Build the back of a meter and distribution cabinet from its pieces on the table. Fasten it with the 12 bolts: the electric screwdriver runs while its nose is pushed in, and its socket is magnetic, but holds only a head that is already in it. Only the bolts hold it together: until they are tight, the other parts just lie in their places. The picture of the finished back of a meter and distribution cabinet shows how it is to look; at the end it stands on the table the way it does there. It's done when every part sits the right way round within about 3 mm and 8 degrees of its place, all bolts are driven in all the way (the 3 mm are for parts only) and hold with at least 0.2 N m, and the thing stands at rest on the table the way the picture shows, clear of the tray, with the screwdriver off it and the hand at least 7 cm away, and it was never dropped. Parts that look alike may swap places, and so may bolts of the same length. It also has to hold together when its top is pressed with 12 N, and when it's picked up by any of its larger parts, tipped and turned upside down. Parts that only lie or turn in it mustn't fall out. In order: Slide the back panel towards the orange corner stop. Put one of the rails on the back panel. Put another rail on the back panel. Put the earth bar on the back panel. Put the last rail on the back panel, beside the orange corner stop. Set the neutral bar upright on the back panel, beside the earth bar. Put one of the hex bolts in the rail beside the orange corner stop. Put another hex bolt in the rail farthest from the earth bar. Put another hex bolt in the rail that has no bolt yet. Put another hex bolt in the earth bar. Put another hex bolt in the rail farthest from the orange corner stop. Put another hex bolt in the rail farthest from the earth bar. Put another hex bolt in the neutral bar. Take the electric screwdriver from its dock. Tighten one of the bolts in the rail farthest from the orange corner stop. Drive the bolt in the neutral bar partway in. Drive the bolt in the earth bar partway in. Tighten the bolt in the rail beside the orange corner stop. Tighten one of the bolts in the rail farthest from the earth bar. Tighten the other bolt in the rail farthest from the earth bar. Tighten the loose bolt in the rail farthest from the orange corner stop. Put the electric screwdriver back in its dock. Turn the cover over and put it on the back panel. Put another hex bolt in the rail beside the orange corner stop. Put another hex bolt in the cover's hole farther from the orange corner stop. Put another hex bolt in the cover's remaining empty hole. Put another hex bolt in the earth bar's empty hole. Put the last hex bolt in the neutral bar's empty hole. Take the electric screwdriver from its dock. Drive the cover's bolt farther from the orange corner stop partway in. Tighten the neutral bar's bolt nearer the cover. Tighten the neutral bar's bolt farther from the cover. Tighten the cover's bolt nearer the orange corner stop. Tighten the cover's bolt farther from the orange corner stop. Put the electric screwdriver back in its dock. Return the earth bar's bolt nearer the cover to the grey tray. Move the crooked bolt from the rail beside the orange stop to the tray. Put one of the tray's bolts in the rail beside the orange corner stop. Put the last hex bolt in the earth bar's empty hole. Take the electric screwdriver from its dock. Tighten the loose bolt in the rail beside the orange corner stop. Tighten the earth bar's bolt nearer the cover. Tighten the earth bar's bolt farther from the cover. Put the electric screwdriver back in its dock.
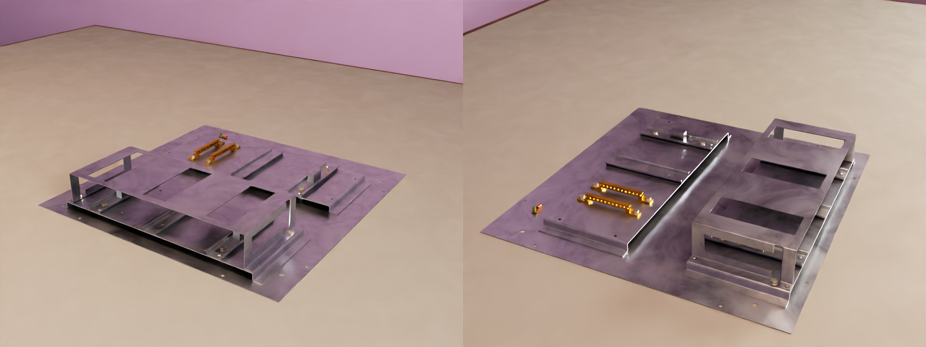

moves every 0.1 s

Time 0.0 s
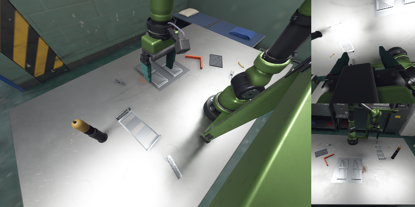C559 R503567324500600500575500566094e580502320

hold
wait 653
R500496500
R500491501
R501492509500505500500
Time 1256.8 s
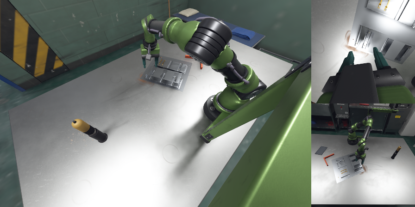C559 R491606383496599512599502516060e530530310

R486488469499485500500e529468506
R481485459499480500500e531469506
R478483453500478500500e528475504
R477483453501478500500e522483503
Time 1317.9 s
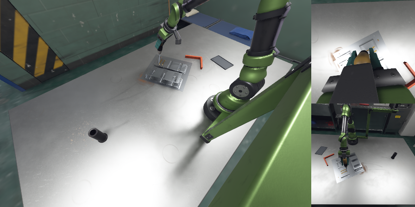C559 R505594416464586537563493577037e569508345

R511501481515498507500
R510503483513498506500
R506502487510498505500
R503501492506499503500
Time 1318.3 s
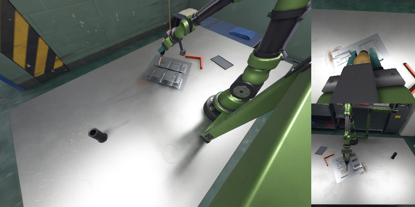C559 R509595410456574551562485577037e575504336

hold
hold
hold
R500499500501500500500
hold
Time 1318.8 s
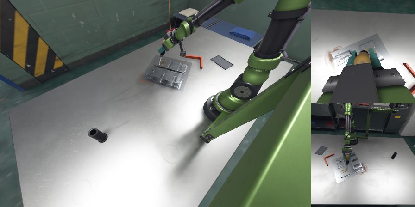C559 R509595409456573552562484576037e575504334

hold
hold
hold
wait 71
R499499501498501499500
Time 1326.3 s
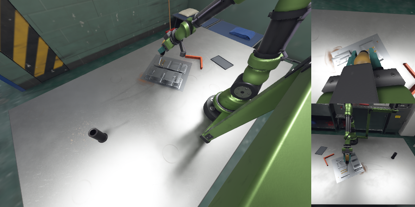C559 R509595409456574551563484576037e574504334

R497498503496503497500
R495498505495504495500
R494499505494505494500
R496501504496504496500
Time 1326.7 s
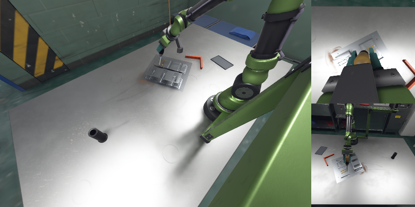C559 R507595411465581548566485574037e570505335

R498502503498502498500
R499501502
hold
hold
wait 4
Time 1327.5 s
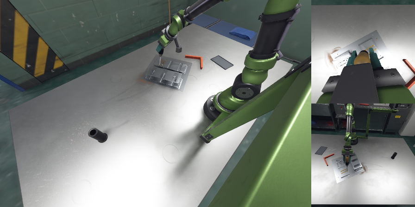C559 R506596412466582547567486573037e568506336

hold
R500500500
R500501500
R500501500
R500501500
hold
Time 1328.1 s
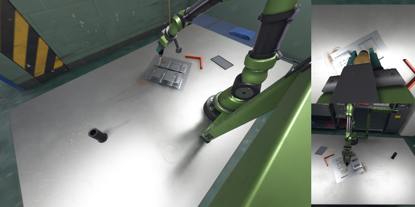C559 R506596412466582547567486573037e568506336

R500500500
R500500500
hold
R500500500
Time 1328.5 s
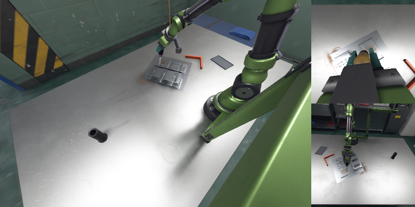C559 R506597412466581547567485573037e568506336

hold
R500500500499500500500
hold
R500500499
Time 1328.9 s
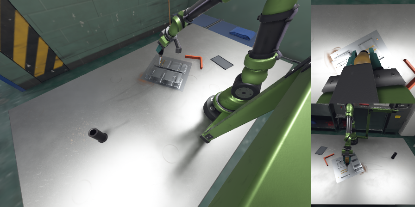C559 R506597412466582547567486573037e568506337

hold
hold
hold
hold
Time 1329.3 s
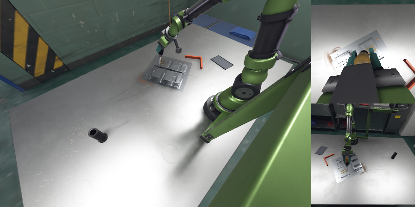C559 R506597412466582547567486573037e568506336

hold
R500500502498500499500
R499499505495500499500
R499499507494500499500
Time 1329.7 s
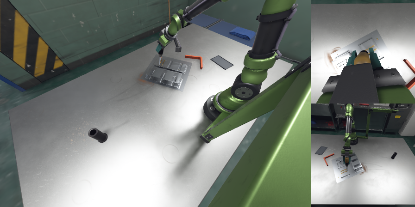C559 R506596413467583544567488574037e568507338

R499499507494500498500
R499499506495500498500
R499500506495500499500
R499499507494500499500
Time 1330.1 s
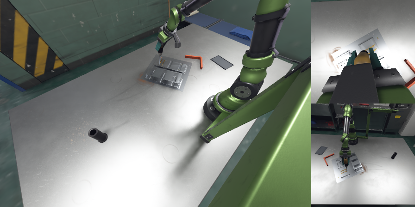C559 R505596416468587537566493574037e567508343

R499499507494500499500
R498499506495500499500
R498499506495500498500
R499499504496500499500
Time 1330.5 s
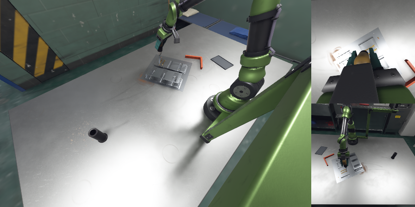C559 R505596419470591529566498575037e565510347

hold
R500499500
hold
hold
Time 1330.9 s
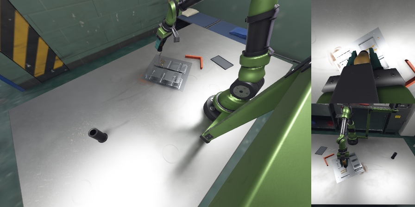C559 R505596420470591528566498575037e565511348

hold
hold
hold
hold
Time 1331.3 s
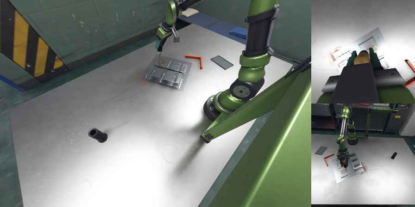C559 R505596420470591528566498575037e565511348

hold
hold
hold
hold
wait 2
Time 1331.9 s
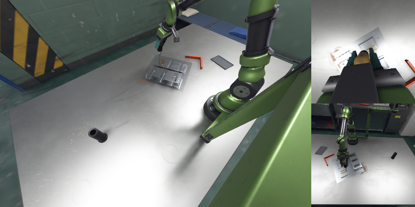C559 R505596420470591528566498575037e565511348

hold
hold
hold
hold
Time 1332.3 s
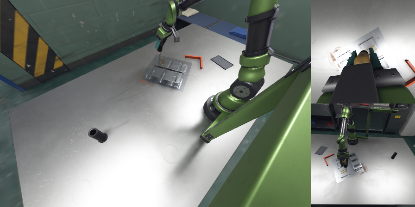C559 R505596420470591528566499575037e565511348

hold
hold
hold
hold
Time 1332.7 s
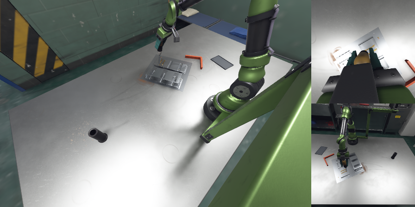C559 R505596420470591528566499575037e565511348

hold
hold
R499501499
R500500500
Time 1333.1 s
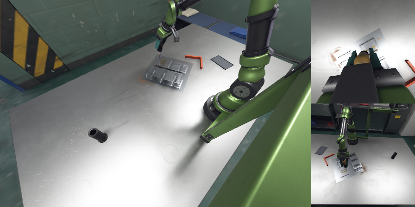C559 R505596420470591528566499575037e565511348

hold
hold
hold
hold
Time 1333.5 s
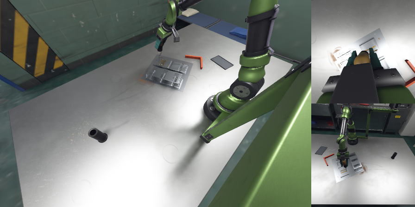C559 R505596420470591528566499575037e565511348

hold
hold
hold
hold
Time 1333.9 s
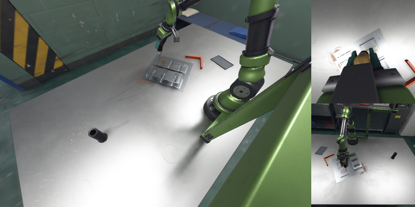C559 R505596420470591528566499575037e565511348

hold
hold
hold
hold
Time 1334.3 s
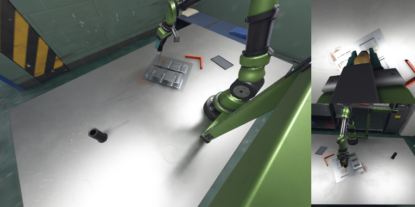C559 R505596420470591528566499575037e565511348

hold
hold
hold
hold
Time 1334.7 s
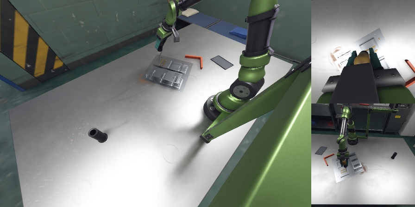C559 R505596420470591528566499575037e565511348

hold
hold
hold
hold
